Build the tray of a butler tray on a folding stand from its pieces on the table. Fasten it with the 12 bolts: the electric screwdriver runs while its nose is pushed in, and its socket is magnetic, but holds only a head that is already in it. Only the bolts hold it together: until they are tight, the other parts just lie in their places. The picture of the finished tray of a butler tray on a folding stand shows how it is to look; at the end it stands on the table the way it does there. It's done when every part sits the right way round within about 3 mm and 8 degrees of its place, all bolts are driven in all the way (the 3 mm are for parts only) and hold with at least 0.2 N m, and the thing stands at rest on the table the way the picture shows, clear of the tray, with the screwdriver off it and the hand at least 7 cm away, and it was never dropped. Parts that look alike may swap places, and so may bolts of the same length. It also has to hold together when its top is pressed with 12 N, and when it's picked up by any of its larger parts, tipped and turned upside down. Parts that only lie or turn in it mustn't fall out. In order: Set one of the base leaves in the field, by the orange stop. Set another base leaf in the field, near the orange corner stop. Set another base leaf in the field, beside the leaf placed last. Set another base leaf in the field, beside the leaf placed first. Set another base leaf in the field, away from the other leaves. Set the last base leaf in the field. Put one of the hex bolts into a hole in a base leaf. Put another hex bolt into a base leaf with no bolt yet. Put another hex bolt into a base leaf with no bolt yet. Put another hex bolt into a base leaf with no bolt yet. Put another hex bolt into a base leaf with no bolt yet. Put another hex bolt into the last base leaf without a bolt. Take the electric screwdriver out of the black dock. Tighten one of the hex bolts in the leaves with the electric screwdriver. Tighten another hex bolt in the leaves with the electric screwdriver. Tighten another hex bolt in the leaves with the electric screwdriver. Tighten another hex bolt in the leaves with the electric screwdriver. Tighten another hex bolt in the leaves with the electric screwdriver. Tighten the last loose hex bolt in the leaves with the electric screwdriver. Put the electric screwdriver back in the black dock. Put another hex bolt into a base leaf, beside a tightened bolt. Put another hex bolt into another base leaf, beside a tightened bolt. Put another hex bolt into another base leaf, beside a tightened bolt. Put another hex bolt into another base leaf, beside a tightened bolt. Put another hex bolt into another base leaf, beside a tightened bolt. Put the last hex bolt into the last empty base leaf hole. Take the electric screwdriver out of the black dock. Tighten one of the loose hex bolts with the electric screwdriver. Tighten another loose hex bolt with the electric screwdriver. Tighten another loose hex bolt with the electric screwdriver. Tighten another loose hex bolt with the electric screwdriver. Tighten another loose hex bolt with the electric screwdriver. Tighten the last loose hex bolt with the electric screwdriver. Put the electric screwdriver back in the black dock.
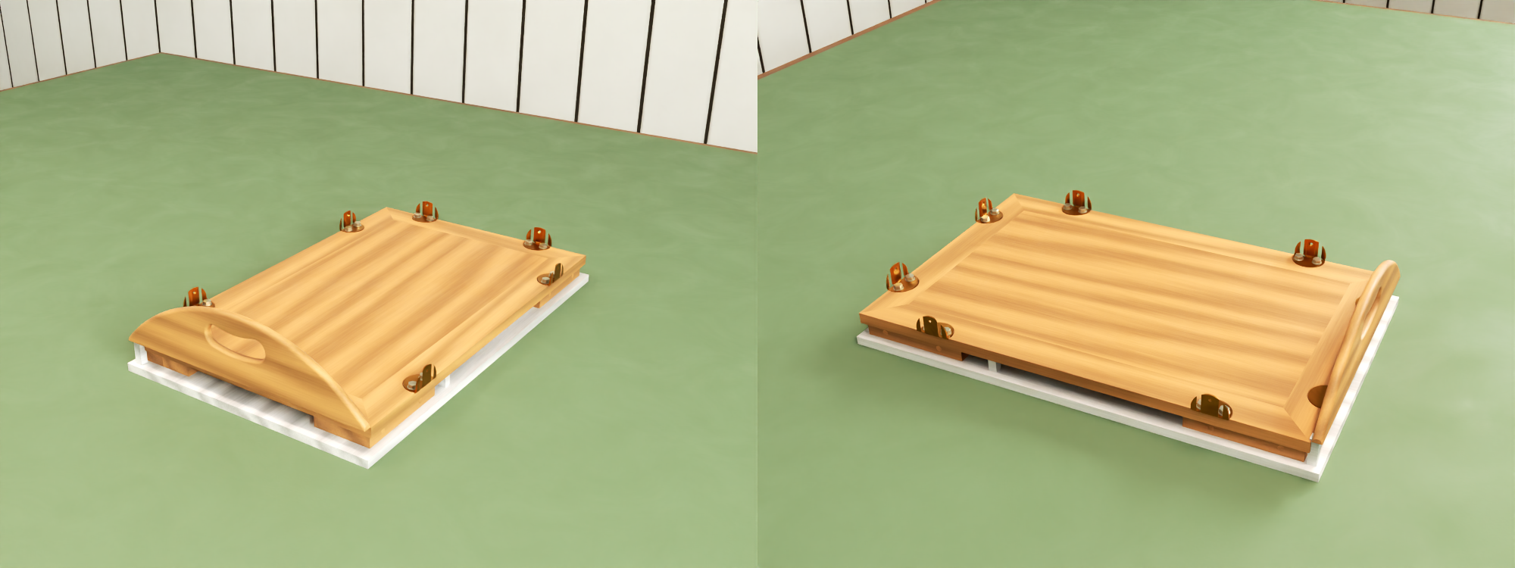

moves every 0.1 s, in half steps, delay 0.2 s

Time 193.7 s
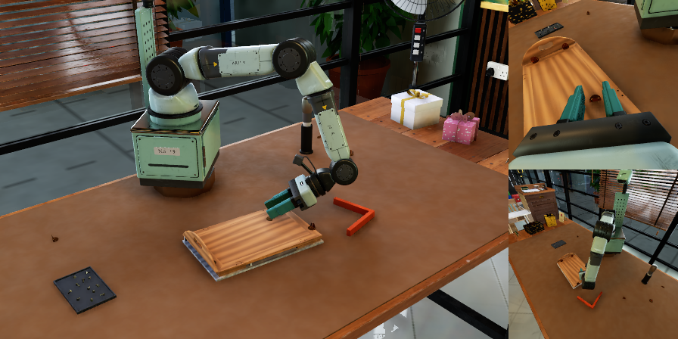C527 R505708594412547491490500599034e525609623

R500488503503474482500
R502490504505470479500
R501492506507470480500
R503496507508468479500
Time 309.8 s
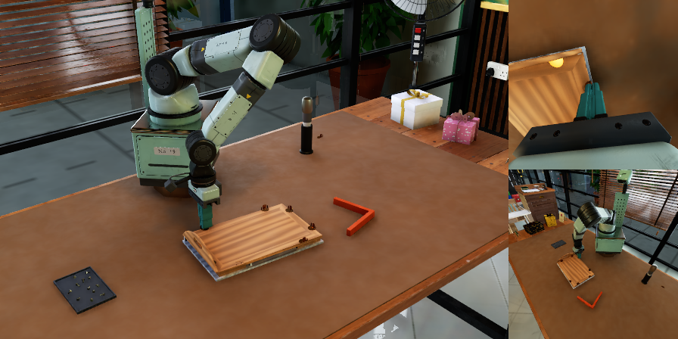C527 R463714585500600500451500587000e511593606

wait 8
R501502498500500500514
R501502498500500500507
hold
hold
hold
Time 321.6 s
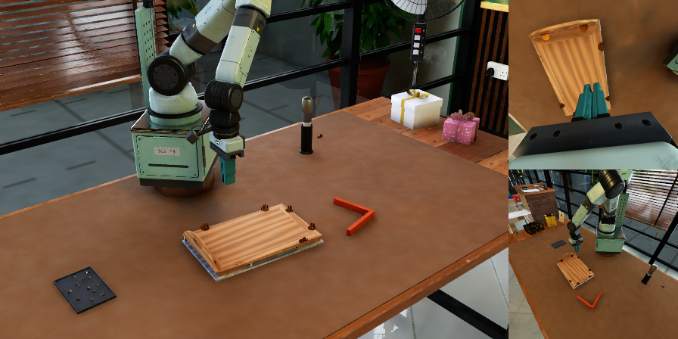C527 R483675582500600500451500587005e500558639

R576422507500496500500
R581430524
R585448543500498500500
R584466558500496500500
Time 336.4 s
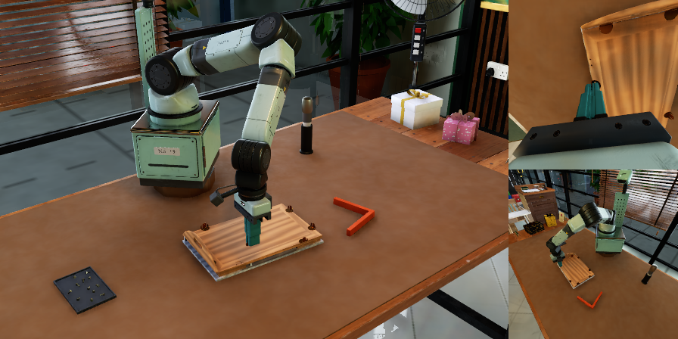C527 R495704546499600500451499587000e512593607

R497508498
hold
hold
R500500500
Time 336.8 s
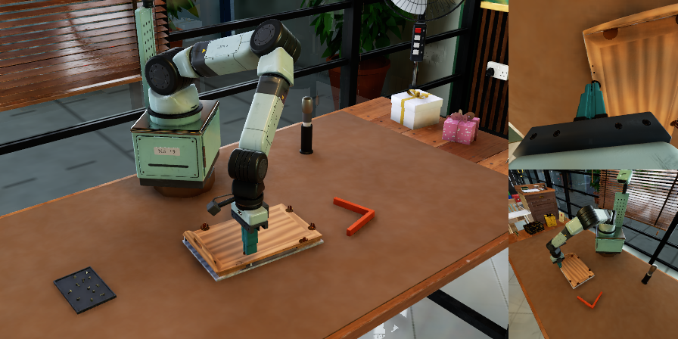C527 R493708544500600500451500587000e512596604

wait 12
R496504495
R490506490
R483512486
R480514483501498498500
R483516486
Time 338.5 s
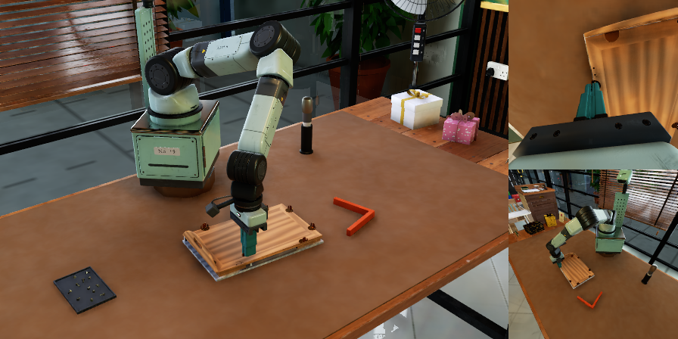C527 R492709543500600500451500587000e511598602

R490514490
R496512495
R497508498
R500504500
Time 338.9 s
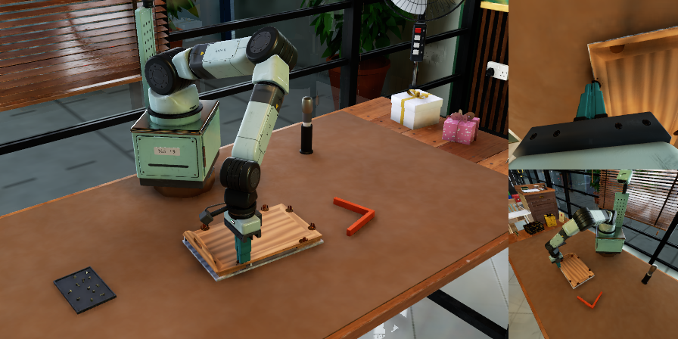C527 R489712541500600501450500587000e509600599

R500504500
hold
R500502500
hold
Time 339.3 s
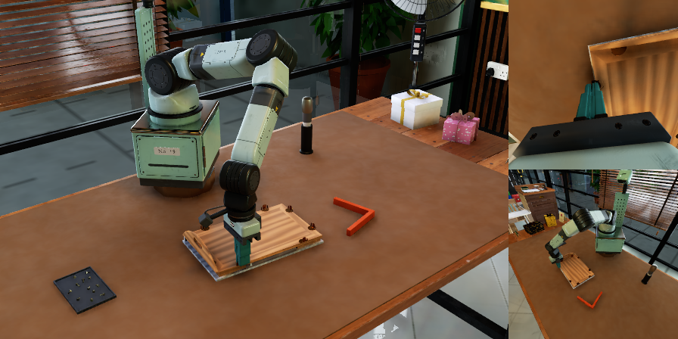C527 R489713540500600500450500587000e509601598

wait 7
R500502500
hold
R499504502
R500504500
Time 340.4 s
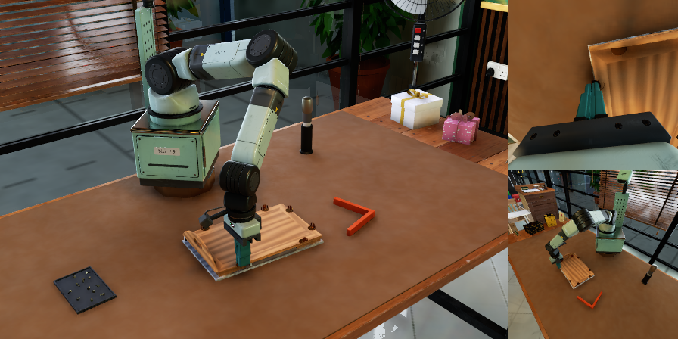C527 R489714540500600500450500587000e509601598

R500504500
R500504500
hold
R499504502
R498504503
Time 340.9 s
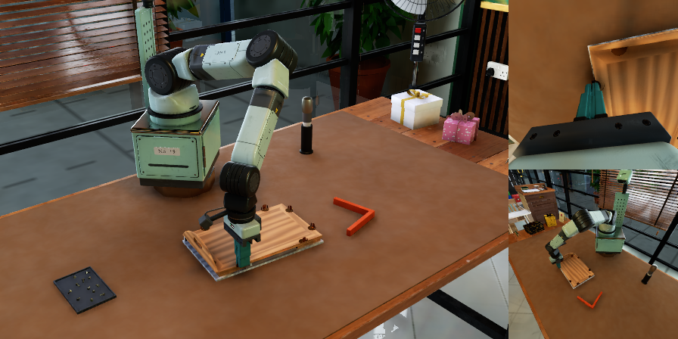C527 R489714540500600500450500587000e509601598

R497504505
R498504506
R498504506
hold
R498504503
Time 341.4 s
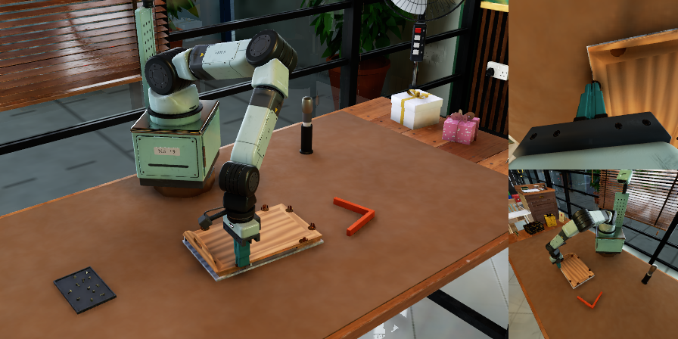C527 R488714541500600500450500587000e509601598

hold
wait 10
R499502502500500500514
R499504502500500500507
hold
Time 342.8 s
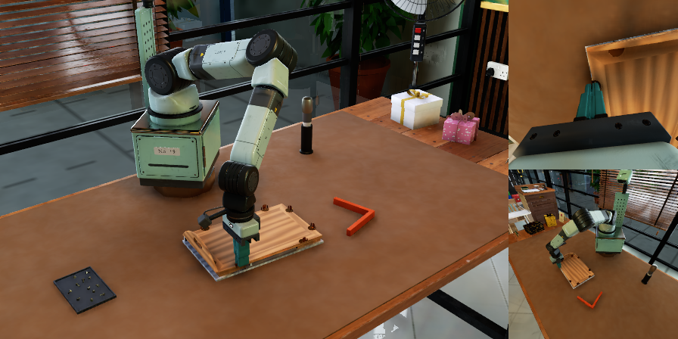C527 R488714541500600500450500587000e509601598

R500500500
R502496501
hold
R500498500
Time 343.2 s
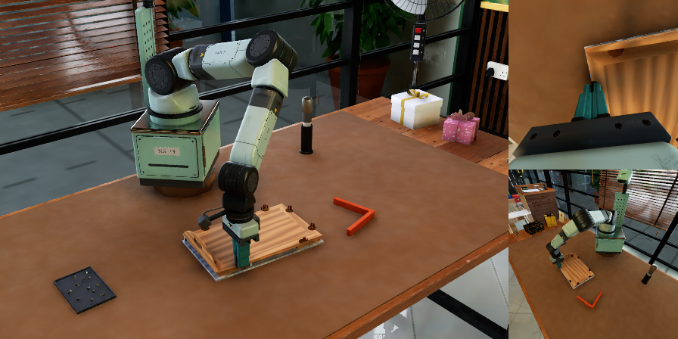C527 R488714541500600500450500587005e509601598

hold
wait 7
R499500502
hold
hold
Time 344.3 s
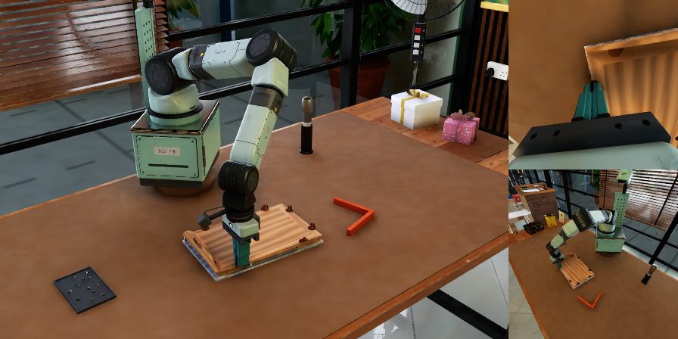C527 R488714541500600500450500587005e509600598

R500500503
hold
hold
hold
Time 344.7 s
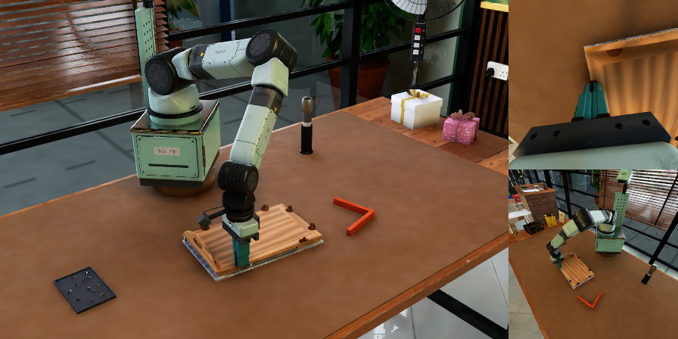C527 R488714542500600500450500587005e509600598

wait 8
R501500498
hold
R500498497
R500494497
R501492498
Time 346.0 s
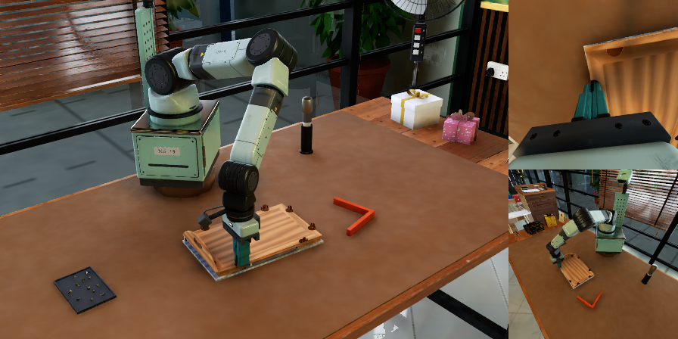C527 R488714542500600500450500587005e509600599

R503490500
R502486501
R503480502
R511480508
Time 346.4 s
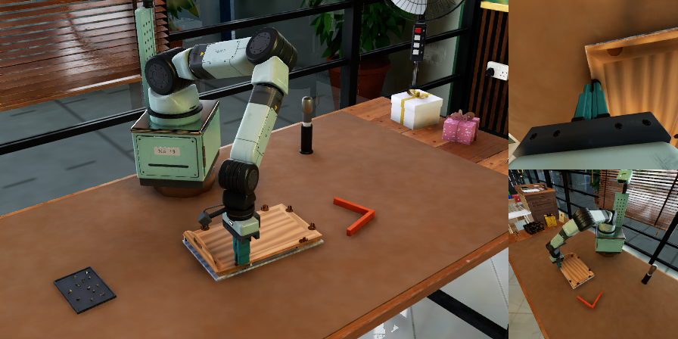C527 R488713541500600500450500587005e509599599

R519482511
R523484512
R517488510
R513492509
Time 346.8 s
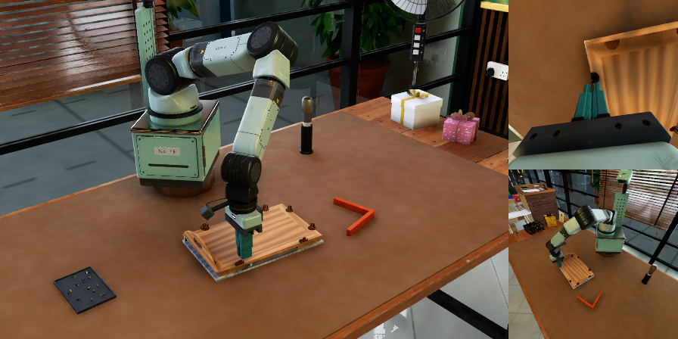C527 R490709543500600500450500587005e510596602

hold
R502498501
hold
hold
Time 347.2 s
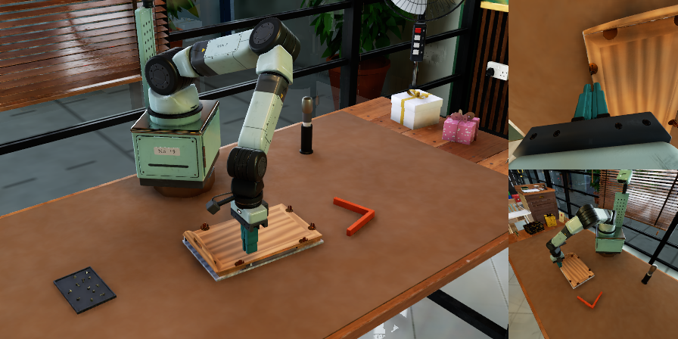C527 R493707545500600500450500587005e511595604

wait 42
R500498500
R500496500
R500490500
R500484500
R494478498
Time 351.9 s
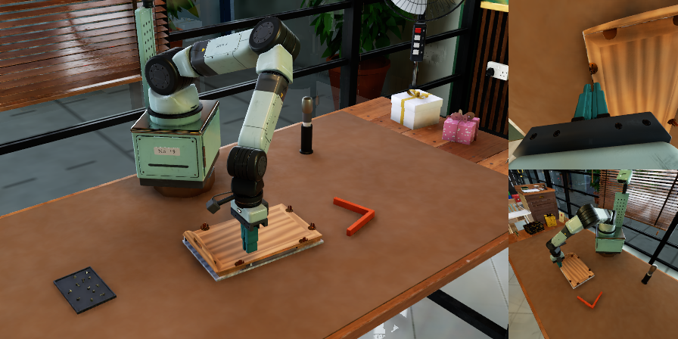C527 R493706545500600500450500587005e511594605

R477474494
R455472490500506500507
R429472489500514500500
R410472485500520500500
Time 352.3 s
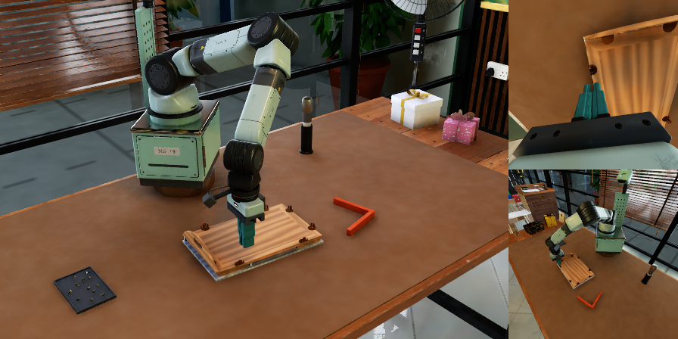C527 R490701544500600500451500587005e510592605

R403470485500528500500
R407472485502534501500
R411474483502538501500
R412474482500540500500
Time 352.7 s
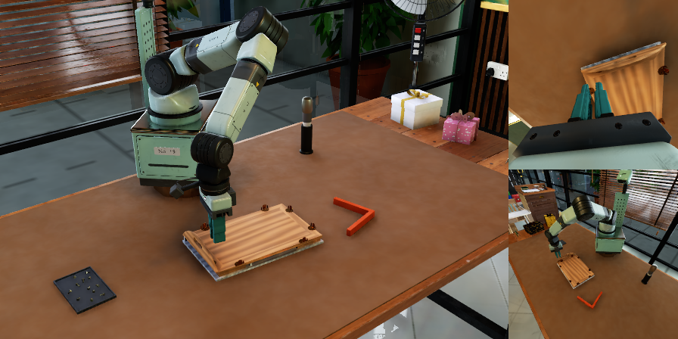C527 R472695541501600500466500594012e503587599

R420476485500538500500
R423476484499538502500
R426476484500538500500
R427478485500538500500
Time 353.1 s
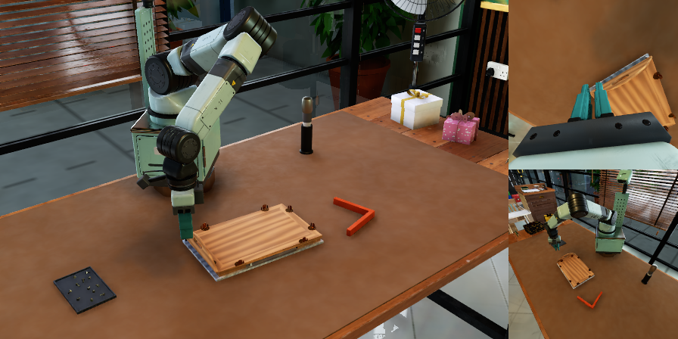C527 R452689537500600500497500600012e494586591

R426478487502538501500
R424478485502540501500
R426478484500540500500
R421478483500538500500
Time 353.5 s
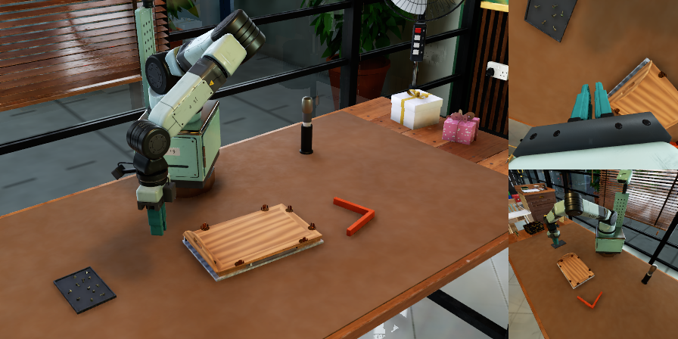C527 R437684534500600501525499597012e487586585

R414476483499538502500
R407474483500536500500
R404472480500534500500
R408474481500526500500
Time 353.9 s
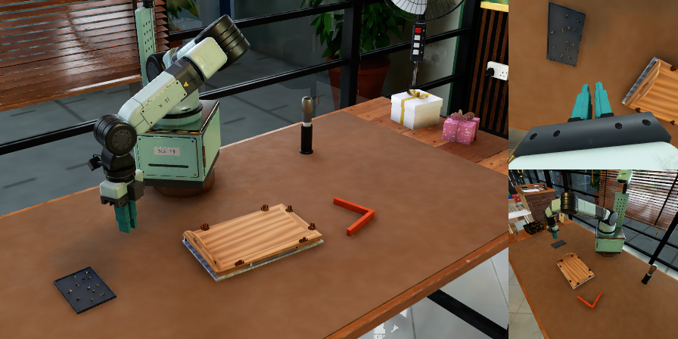C527 R419679530500600500551500586012e477588578

R417478482500520500500
R432484488500512500500
R451492492
R466498496
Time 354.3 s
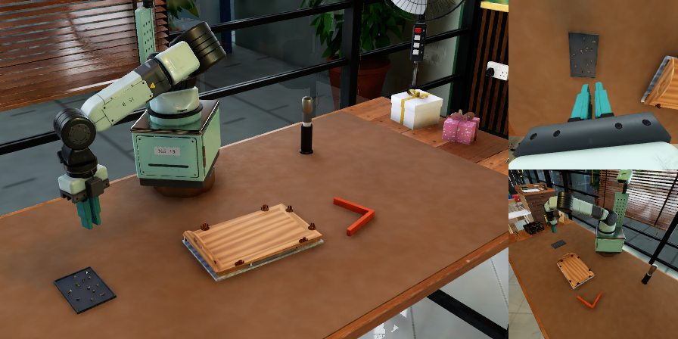C527 R402675527501600501563499577012e464590572

R484506498
R496510499
hold
hold
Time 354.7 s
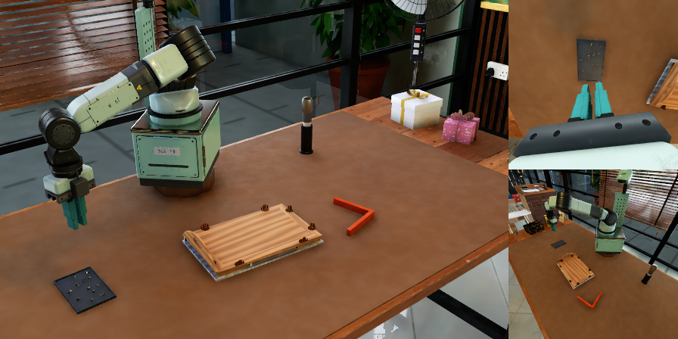C527 R397675526501600501564499577012e461591570

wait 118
R500498500
R500492500
R500484500
R500482500498500499500
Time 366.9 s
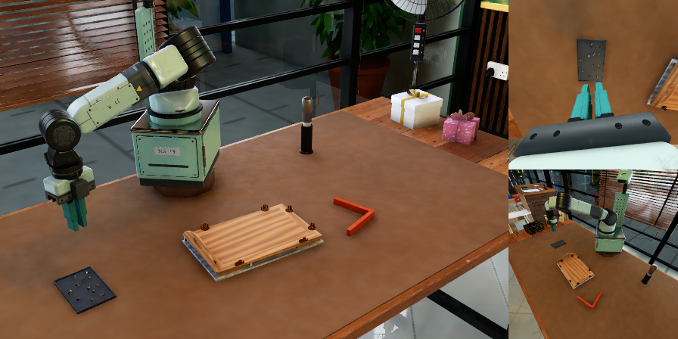C527 R397675526500600501564499577012e461591571

R497496500495500497500
R495514504491500491500
R492530504487498483500
R493536503482496477500
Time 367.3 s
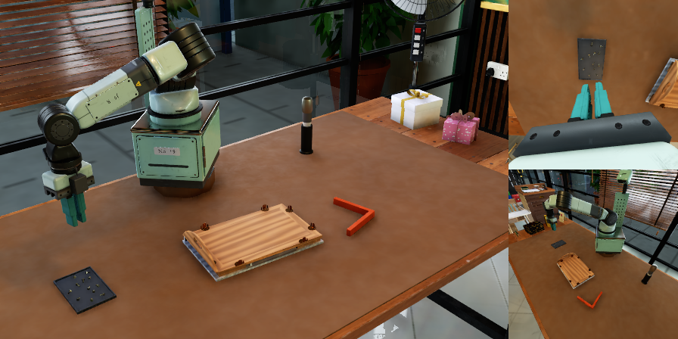C527 R397673526501600499564500577012e460589571

R494538501478496472500
R494534501477496471500
R494532501476496468500
R494532501476494468500
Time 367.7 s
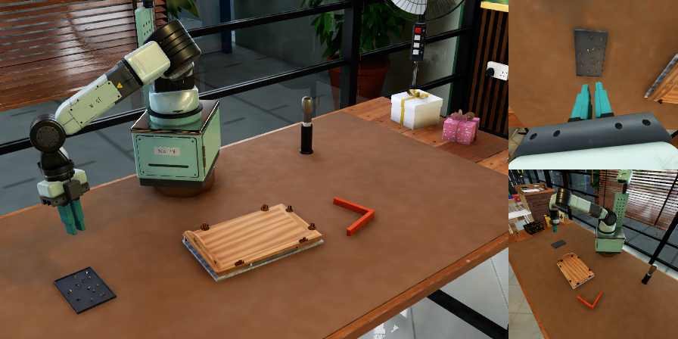C527 R396680527516598487562500579012e451587570

R494532501478494469500
R496532502476496468500
R496532502476496468500
R495534504477496467500
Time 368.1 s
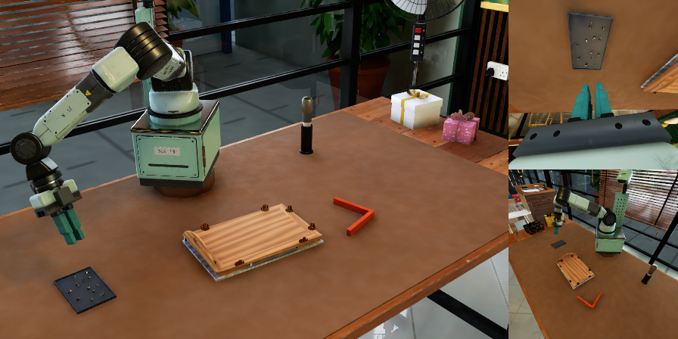C527 R394688527541587471558499581012e431590568

R495538504479494468500e422558496
R495538504480496469500
R497538505481496472500
R494538505485498477500
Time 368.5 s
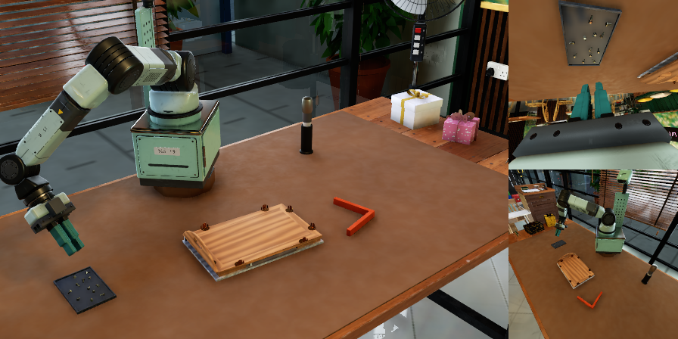C527 R394695527560569460555499583012e414601568

R495536504489498485500
R496532502494498491500
R498524499
R501516498
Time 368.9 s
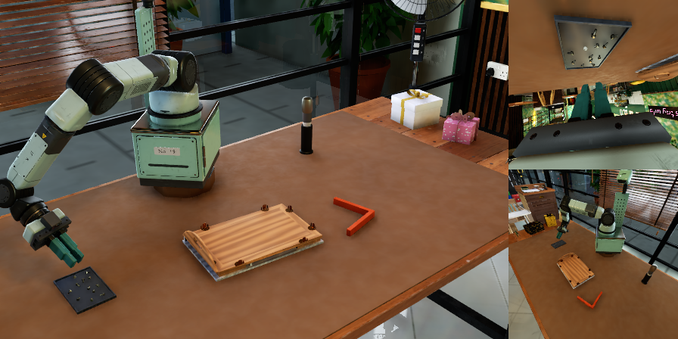C527 R393702528570556456554500584012e406609569

R500510500
hold
hold
hold
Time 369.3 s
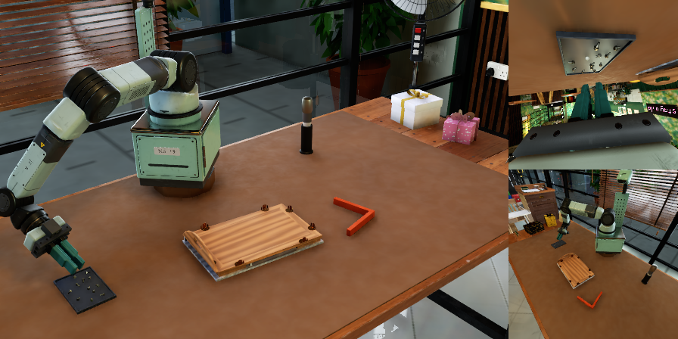C527 R392706528571555455554499584012e404613569

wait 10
R500504500
R499508502
R496512502
R496512502
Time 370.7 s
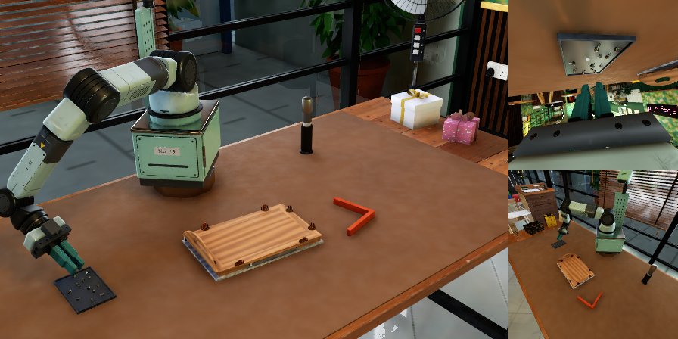C527 R392707528571555455554499584012e404614569

R499512502
R499510502
R497510500
R496512502
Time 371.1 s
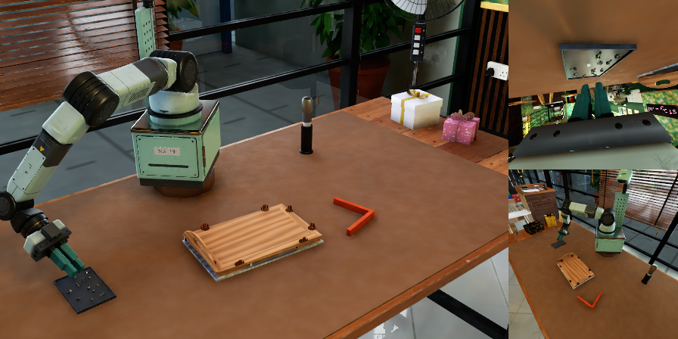C527 R392709529571555455554499584012e403616569

R496512502
R496512502
R497512500
R499512502
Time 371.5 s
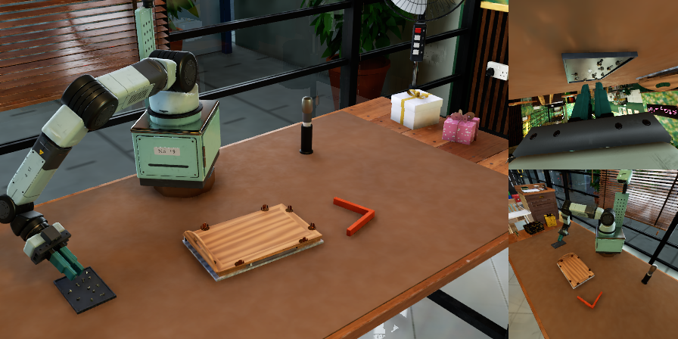C527 R391711529571555455554500584012e402618569

R499510502
R497510500
R499512502
R500512500
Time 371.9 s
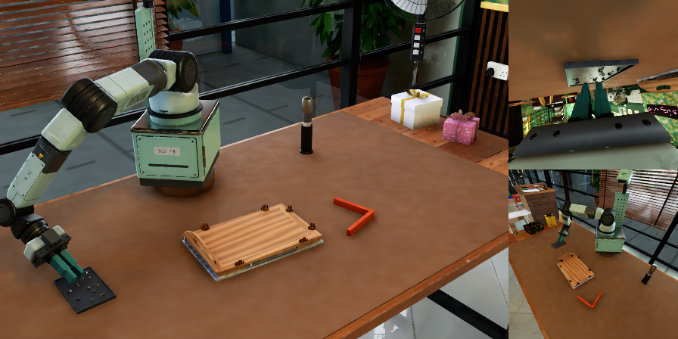C527 R391713529571555455554499584012e402620569

R500508500
R500504500
R500502500
R501504498
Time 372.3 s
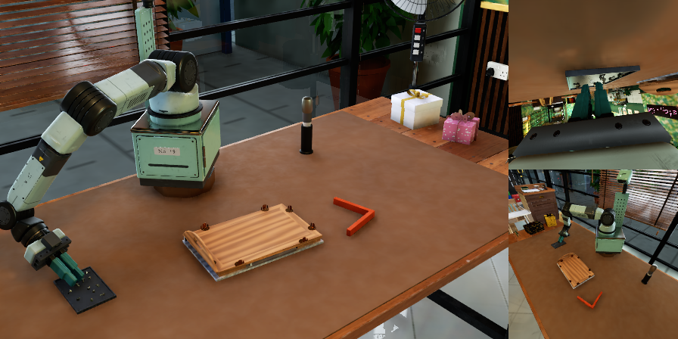C527 R390715529571555455554499584012e401622569

hold
R500502500
hold
hold
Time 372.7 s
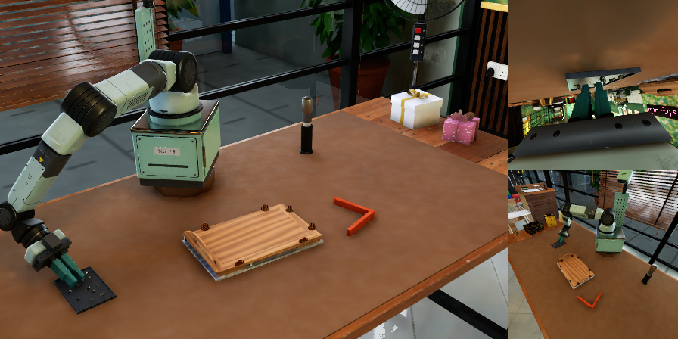C527 R391716529571555455554499584012e401622569

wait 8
R502502501
R502504501
hold
hold
hold
hold
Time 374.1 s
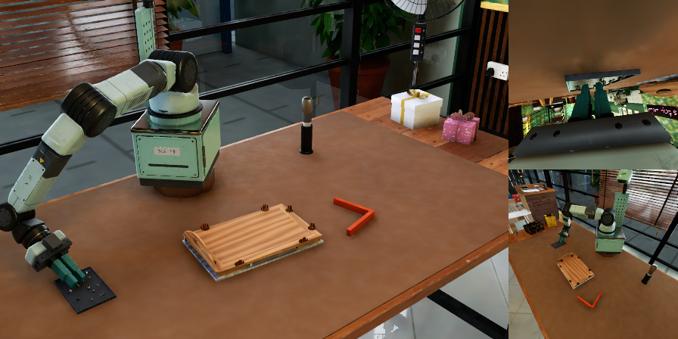C527 R391717529571555455554499584012e401623569

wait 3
R500500500500500500495
hold
R500500500500500500495
R500500500500500500497
hold
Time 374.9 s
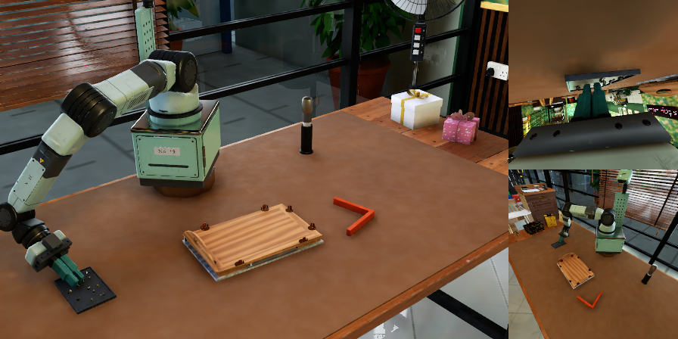C527 R391717529571555455554499584007e401623569

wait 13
R500496500
R500492500
R499486502
R499480502
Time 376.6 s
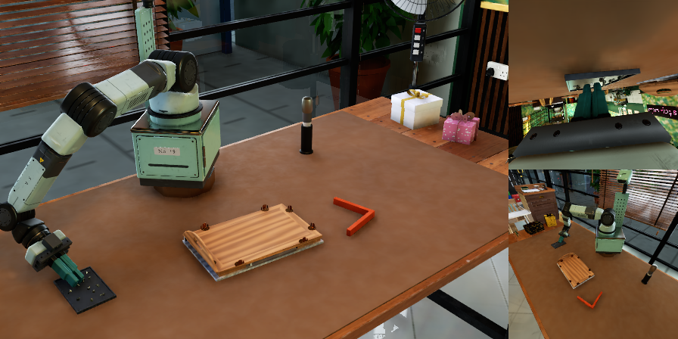C527 R391716529571555455554500584006e401622569

R509468501500498500500
R519460504502494501500
R531452505502488504500
R540446506504480508500
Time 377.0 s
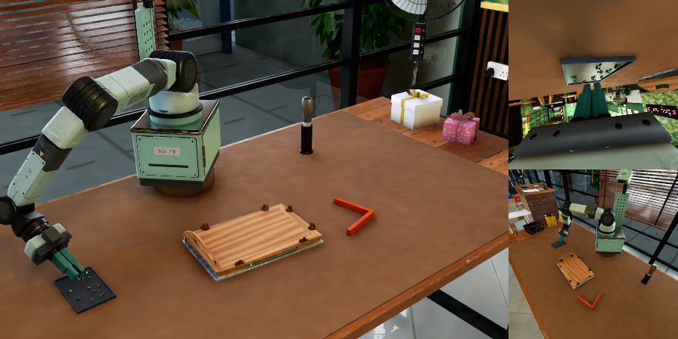C527 R392711530571555456553499585006e402618569

R545450505505472511500
R548454505506466512500
R547464506505464513500
R547470509505464513500
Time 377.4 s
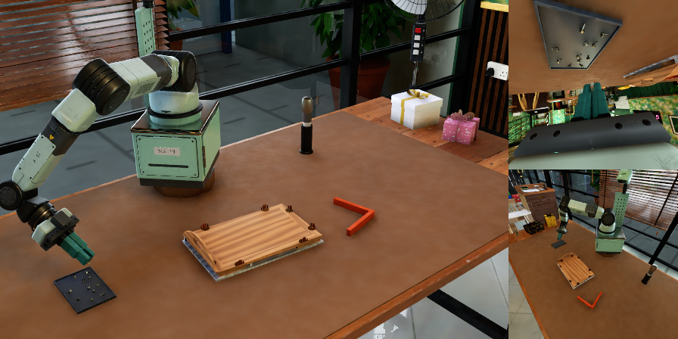C527 R401699531574561472536500593006e414606567

R546482511504464515500
R545486510502464514500
R543494509502464514500
R541498507501464516500
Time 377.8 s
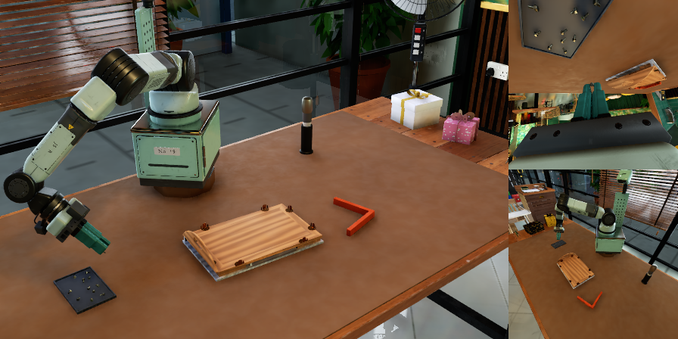C527 R410695533572569490514500599006e423602566

R541500507498462516500
R538502505498464513500
R538502505498464513500
R538500505497464515500
